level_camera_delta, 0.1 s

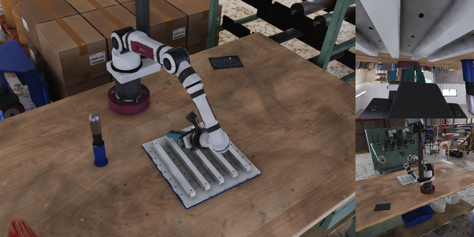R 5 912 974, -60 48 64, -74 -3 -67, 6. Camera 968, 2 65 76, 100 -3 0

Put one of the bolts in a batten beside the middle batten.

R500505500500500500494
